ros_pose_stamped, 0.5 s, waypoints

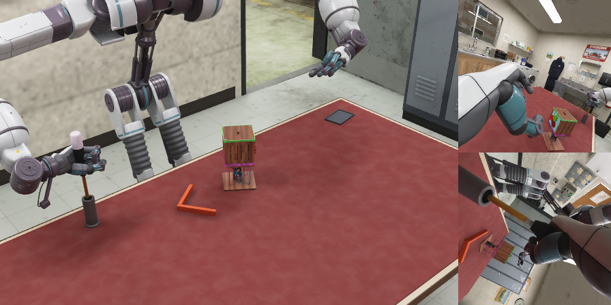R 461 -456 240, 50 87 -5, -87 49 -3, 0, tips 48 80 126, 30 50 82, 8 49 82. L 569 321 324, -18 -87 -46, -84 38 -39, 38, tips 22 -18 143, 23 -98 145, 9 -54 92. Base. Camera 1909 -1137 1180, -67 53 -51, 63 78 -2
right_pose: {position: {x: 0.4613, y: -0.4559, z: 0.2398}, orientation: {x: -0.373, y: 0.621, z: 0.337, w: 0.601}}
right_gripper: {position: 0.0000}
right_thumb: {thumb_x: 0.0479, thumb_y: 0.0800, thumb_z: 0.1257}
right_index: {index_x: 0.0299, index_y: 0.0499, index_z: 0.0822}
right_middle: {middle_x: 0.0075, middle_y: 0.0493, middle_z: 0.0818}
left_pose: {position: {x: 0.5685, y: 0.3214, z: 0.3238}, orientation: {x: 0.378, y: -0.767, z: 0.410, w: 0.318}}
left_gripper: {position: 0.0379}
left_thumb: {thumb_x: 0.0219, thumb_y: -0.0180, thumb_z: 0.1433}
left_index: {index_x: 0.0228, index_y: -0.0983, index_z: 0.1452}
left_middle: {middle_x: 0.0089, middle_y: -0.0543, middle_z: 0.0925}
base: {forward: 0.0000, left: 0.0000, turn_left: 0.000}

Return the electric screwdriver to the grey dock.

right_pose: {position: {x: 0.4619, y: -0.4561, z: 0.1840}, orientation: {x: -0.374, y: 0.624, z: 0.335, w: 0.598}}
right_thumb: {thumb_x: 0.0430, thumb_y: 0.0908, thumb_z: 0.1173}
right_index: {index_x: 0.0315, index_y: 0.0549, index_z: 0.0693}
right_middle: {middle_x: 0.0078, middle_y: 0.0564, middle_z: 0.0710}
left_pose: {position: {x: 0.5684, y: 0.3215, z: 0.3238}, orientation: {x: 0.378, y: -0.767, z: 0.411, w: 0.318}}
left_thumb: {thumb_x: 0.0220, thumb_y: -0.0179, thumb_z: 0.1433}
left_index: {index_x: 0.0228, index_y: -0.0984, index_z: 0.1452}
left_middle: {middle_x: 0.0089, middle_y: -0.0544, middle_z: 0.0919}
base: {forward: -0.0001, left: -0.0002, turn_left: 0.000}
